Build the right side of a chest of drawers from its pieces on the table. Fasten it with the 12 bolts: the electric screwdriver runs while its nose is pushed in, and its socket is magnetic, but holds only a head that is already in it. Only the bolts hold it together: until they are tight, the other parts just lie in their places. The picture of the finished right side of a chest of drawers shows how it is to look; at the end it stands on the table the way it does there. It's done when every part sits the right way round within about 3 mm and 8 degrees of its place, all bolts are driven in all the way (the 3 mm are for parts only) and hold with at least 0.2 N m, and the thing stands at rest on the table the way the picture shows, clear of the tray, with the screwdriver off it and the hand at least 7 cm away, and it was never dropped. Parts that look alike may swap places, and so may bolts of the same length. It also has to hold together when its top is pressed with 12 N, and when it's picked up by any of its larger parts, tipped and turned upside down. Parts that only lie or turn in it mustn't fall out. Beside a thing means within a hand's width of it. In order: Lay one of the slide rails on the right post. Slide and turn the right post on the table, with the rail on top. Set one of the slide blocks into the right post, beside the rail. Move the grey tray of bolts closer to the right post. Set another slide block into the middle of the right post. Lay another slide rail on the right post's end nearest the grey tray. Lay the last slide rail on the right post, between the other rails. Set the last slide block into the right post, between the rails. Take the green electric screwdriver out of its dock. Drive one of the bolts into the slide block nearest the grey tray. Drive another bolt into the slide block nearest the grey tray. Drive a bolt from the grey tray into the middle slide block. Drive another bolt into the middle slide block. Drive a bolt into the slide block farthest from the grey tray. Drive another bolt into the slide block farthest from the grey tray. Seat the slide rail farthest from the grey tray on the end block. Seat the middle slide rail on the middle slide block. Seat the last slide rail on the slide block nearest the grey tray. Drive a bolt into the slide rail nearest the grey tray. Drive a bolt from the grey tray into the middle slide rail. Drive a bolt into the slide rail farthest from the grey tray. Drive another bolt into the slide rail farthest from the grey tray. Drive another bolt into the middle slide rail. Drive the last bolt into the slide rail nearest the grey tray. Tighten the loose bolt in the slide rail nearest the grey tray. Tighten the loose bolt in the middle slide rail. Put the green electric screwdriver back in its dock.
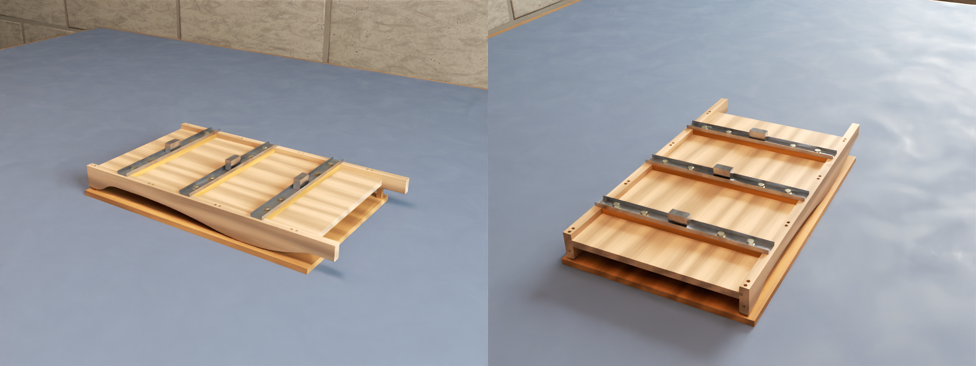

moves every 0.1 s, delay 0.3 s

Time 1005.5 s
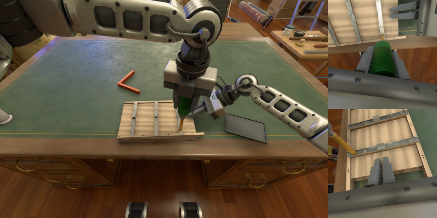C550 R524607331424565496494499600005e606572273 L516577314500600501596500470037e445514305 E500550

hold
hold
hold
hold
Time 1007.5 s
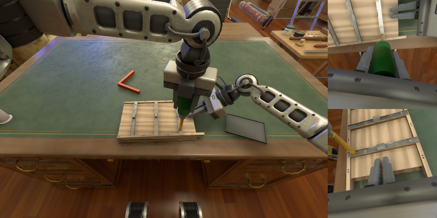C550 R524607331424565496494499600005e606572273 L516577314501600501595500470037e445514305 E500550

R500505499 L500499500
L500499500
L499497500
L499494499
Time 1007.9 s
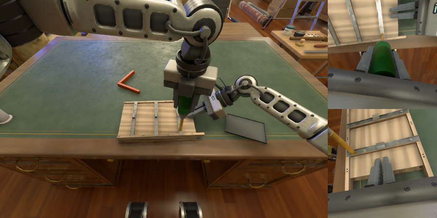C551 R524608331424565496494499600005e606572273 L516576314500600501595500470037e445514305 E500550

L499490499
L499487501
L500489505
L500489511
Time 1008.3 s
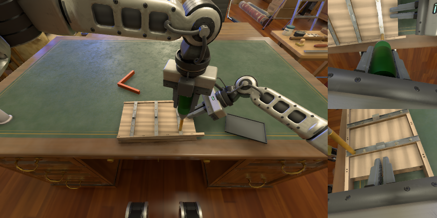C551 R524608331424564496494499600005e606572273 L516576314501600501595499470037e444513305 E500550

L500489518
L500492525
L499496529
L498498532
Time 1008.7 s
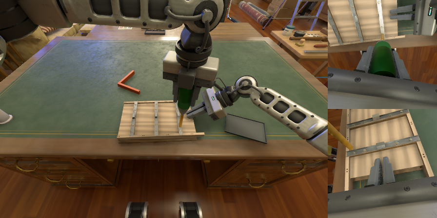C550 R524608331424564496494499600005e606572273 L516571316500600501595500470037e445512304 E500550

L498498534500500500500
L498499533
L499499531
L500499528500500500500
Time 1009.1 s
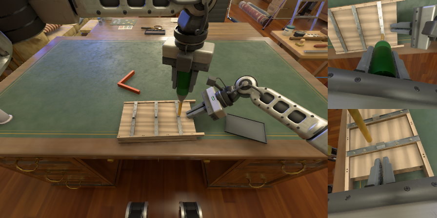C551 R524608331424564496494499600005e606572273 L515569328500600500595500470037e447513305 E500550

L500499524
L500499517
L501500511
L501500506
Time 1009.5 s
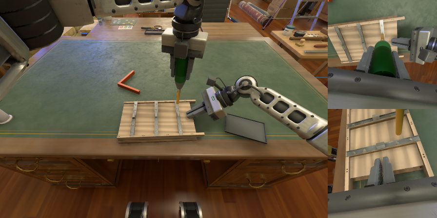C551 R524608331424564496494499600005e606572273 L514569342500600500595500470037e453515305 E500550

hold
hold
hold
hold
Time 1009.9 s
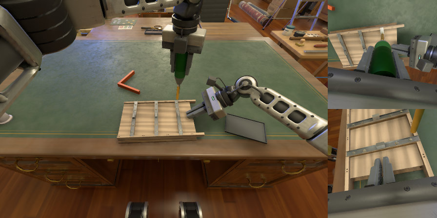C551 R524608331424564496494499600005e606572273 L514569347500600500595500470037e456516305 E500550

hold
hold
hold
hold
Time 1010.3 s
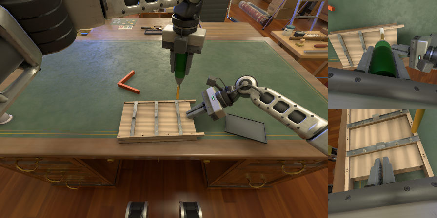C551 R524608331424564496494499600005e606572273 L514569347500600500595500470037e456516305 E500550

hold
hold
hold
hold
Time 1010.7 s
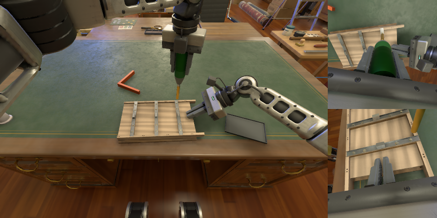C551 R524608331424564496494499600005e606572273 L514569347500600500595500470037e456516305 E500550

hold
hold
hold
hold
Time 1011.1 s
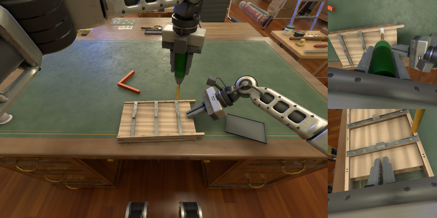C551 R524608331424564496494499600005e606572273 L514569347500600500595500470037e456516305 E500550

hold
hold
hold
hold
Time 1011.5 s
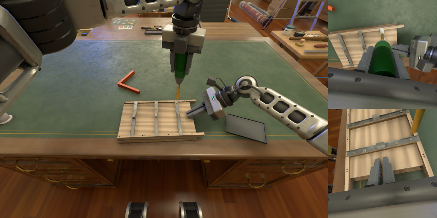C551 R524608331424564496494499600005e606572273 L514569347500600500595500470037e456516305 E500550

hold
hold
hold
hold
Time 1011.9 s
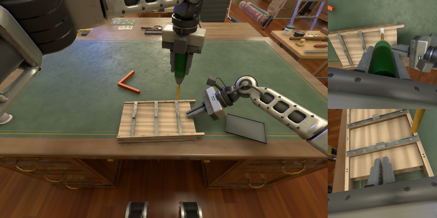C551 R524608331424564496494499600005e606572273 L514569347500600500595500470037e456516305 E500550

hold
hold
hold
hold
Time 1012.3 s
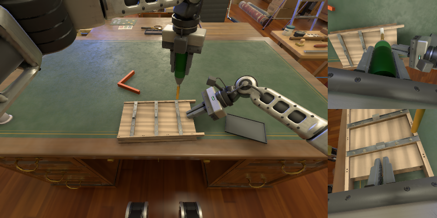C551 R524608331424564496494499600005e606572273 L514569347500600500595500470037e456516305 E500550

hold
hold
hold
hold
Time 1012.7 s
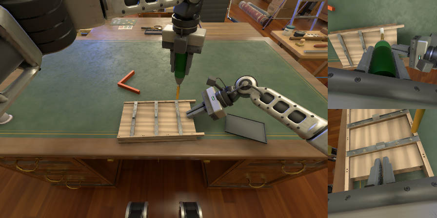C551 R524608331424564496494499600005e606572273 L514569347500600500595500470037e456516305 E500550

hold
hold
hold
hold
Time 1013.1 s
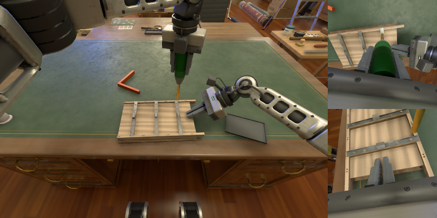C551 R524608331424564496494499600005e606572273 L514569347500600500595500470037e456516305 E500550

hold
hold
hold
hold
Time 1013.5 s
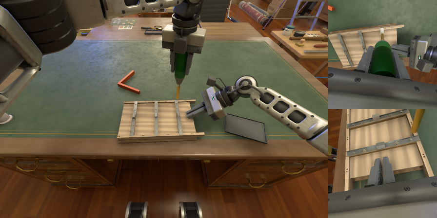C551 R524608331424564496494499600005e606572273 L514569347500600500595500470037e456516305 E500550

hold
hold
hold
hold
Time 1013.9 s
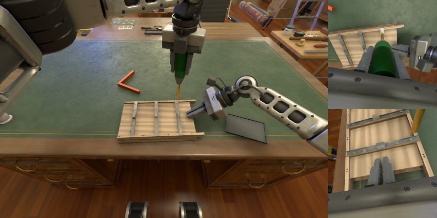C551 R524608331424564496494499600005e606572273 L514569347500600500595500470037e456516305 E500550

hold
hold
hold
hold
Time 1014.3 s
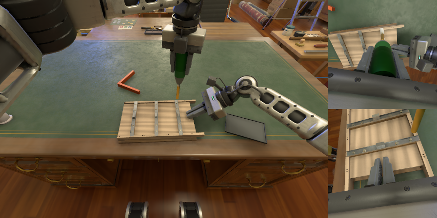C551 R524608331424564496494499600005e606572273 L514569347500600500595500470037e456516305 E500550

hold
hold
hold
hold
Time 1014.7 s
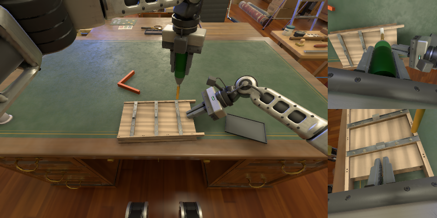C551 R524608331424564496494499600005e606572273 L514569347500600500595500470037e456516305 E500550

hold
hold
hold
hold
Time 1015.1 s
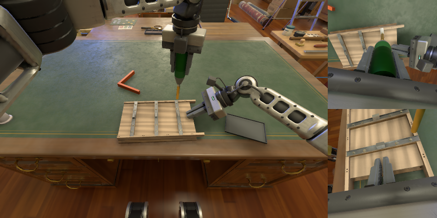C551 R524608331424564496494499600005e606572273 L514569347500600500595500470037e456516305 E500550

hold
hold
hold
hold
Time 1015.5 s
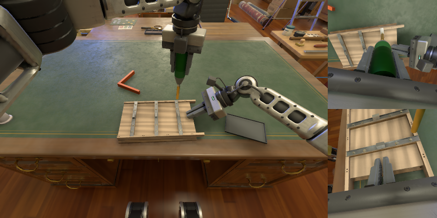C551 R524608331424564496494499600005e606572273 L514569347500600500595500470037e456516305 E500550

hold
hold
hold
hold
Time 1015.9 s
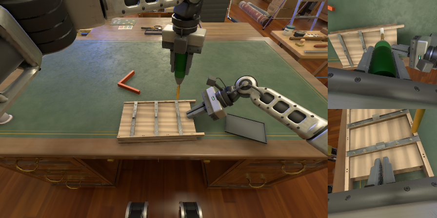C551 R524608331424564496494499600005e606572273 L514569347500600500595500470037e456516305 E500550

hold
hold
hold
hold
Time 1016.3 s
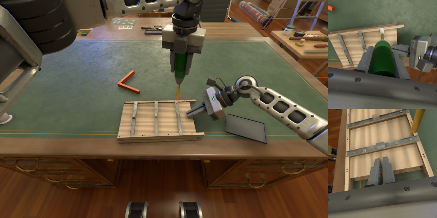C551 R524608331424564496494499600005e606572273 L514569347500600500595500470037e456516305 E500550

hold
hold
hold
hold
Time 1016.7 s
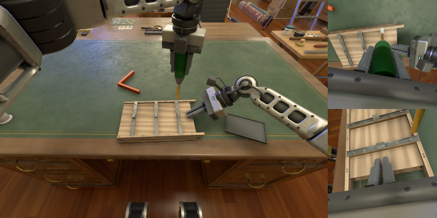C551 R524608331424564496494499600005e606572273 L514569347500600500595500470037e456516305 E500550

L500502500
L500505500
L500507500
L500508499
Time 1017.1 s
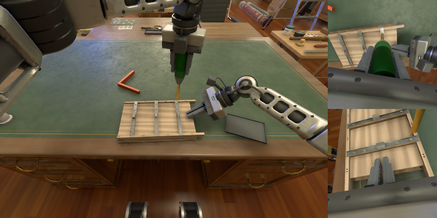C551 R524608331424564496494499600005e606572273 L514569347500600500595500470037e456516305 E500550

L499508499
L499506500
L499503500
L500502500
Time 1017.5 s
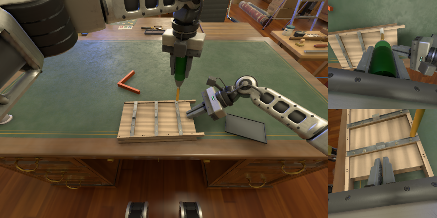C551 R524608331424564496494499600005e606572273 L514572347500600500595500470037e456518305 E500550

L500502501
hold
L500501500
L500501499
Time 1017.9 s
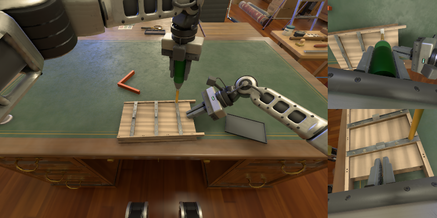C551 R524608331424564496494499600005e606572273 L514575347500600500595500470037e455519305 E500550

L500501499
hold
L500500500
L500500501
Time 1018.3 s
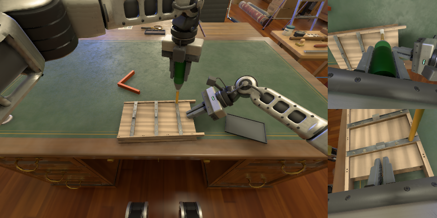C551 R524608331424564496494499600005e606572273 L514576347501600500595500470037e455519305 E500550

hold
hold
L500501500
L500502499
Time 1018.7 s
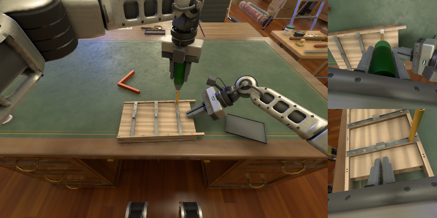C550 R524608331424564496494499600005e606572273 L514576347501600500595499470037e455520305 E500550

L500503500
L499504500
L499505500
L499505500
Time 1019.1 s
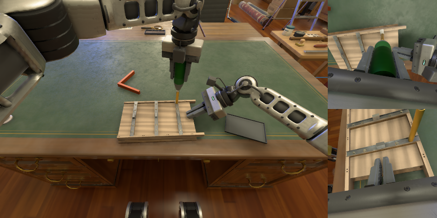C550 R524608331424564496494499600005e606572273 L514576347500600501595500470037e455520305 E500550

hold
L499505501
hold
hold
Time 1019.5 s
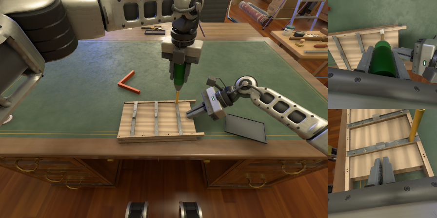C550 R524608331424564496494499600005e606572273 L514577347501600501595499470037e455520306 E500550

L500504500
hold
hold
hold
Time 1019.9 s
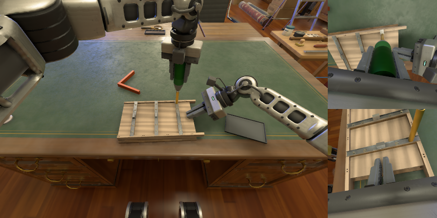C550 R524608331424564496494499600005e606572273 L514577347501600500595499470037e455520306 E500550

hold
hold
hold
L500504500
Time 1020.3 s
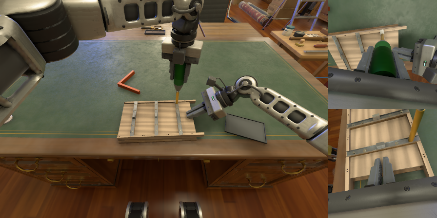C550 R524608331424564496494499600005e606572273 L514577347501600500595499470037e455520306 E500550

hold
hold
hold
hold
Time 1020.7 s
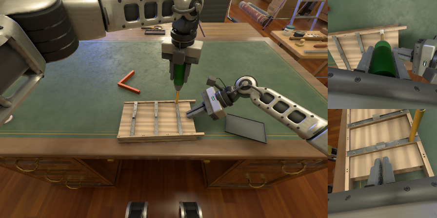C550 R524608331424564496494499600005e606572273 L514577347501600500596499470037e455520306 E500550

hold
hold
hold
hold
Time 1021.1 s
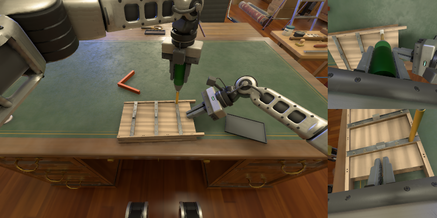C550 R524608331424564496494499600005e606572273 L514577347501600500595500470037e455520306 E500550

hold
hold
hold
L499502500
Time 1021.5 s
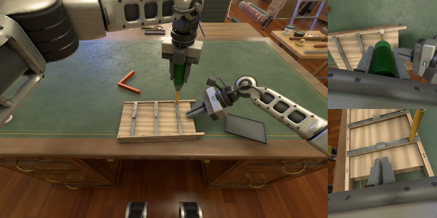C550 R524608331424564496494499600005e606572273 L514577347501600500595500470037e455520306 E500550

L499500500
L499499500
L499499500
L499498500
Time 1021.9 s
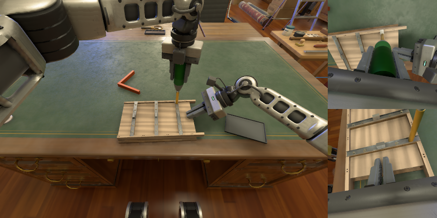C550 R524608331424564496494499600005e606572273 L514577347501600500595499470037e455520306 E500550

L500496500
L500493500
L499489500
L498488500
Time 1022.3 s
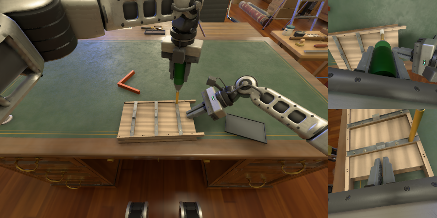C551 R524608331424564496494499600005e606572273 L514576347501600500595499470037e455520305 E500550

R500502499 L495490500
R501496499 L488490500
R502489499 L480490499
R502481500 L472492499
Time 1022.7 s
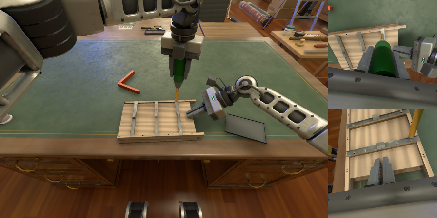C550 R524608331424564496494499600005e606572273 L514573347500600500595500470037e455518305 E500550

R503480500 L467494499
R503482500 L467496498
R502486500 L472498497
R501493500 L480499498e481496497
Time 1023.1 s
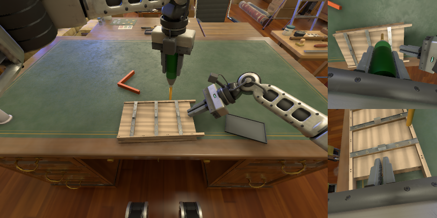C551 R525604331424565496494499600005e607570273 L505570347500600500595500470037e446516305 E500550

L488500499
L495500500
L498500500
hold
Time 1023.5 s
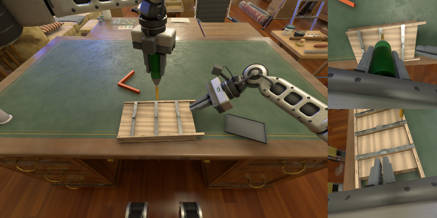C551 R526598331424565496494499600005e608568273 L493569346501600500595500470037e435515304 E500550

hold
hold
hold
hold
